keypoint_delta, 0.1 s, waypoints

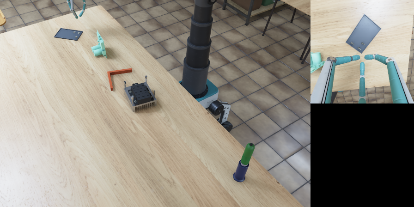R -444 1024 1703, 1 100 0, 10 0 100, 16, tips 0 -15 199, 13 7 200, -13 8 199. Base. Camera 1141, 1 72 69, 100 -1 0

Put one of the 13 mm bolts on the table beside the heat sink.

R506556501498501496498501505t500499500i500501499m500500500 B500501500
